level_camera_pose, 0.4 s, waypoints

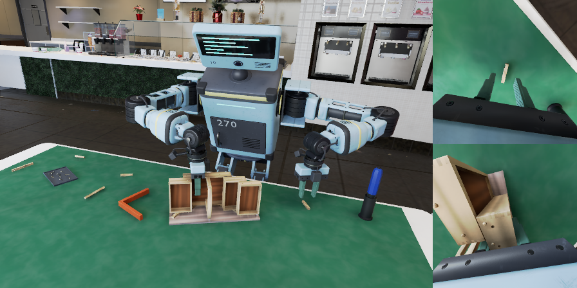R -52 549 901, 2 100 -1, -13 1 99, 32. L 366 572 929, 0 100 0, 99 0 16, 40. Base. Camera 1386, 1 38 93, 100 -3 0
R487637475502600499487501599032 L592643482500600500599500516040 B500500500

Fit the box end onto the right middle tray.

R488638475501600498487502599022
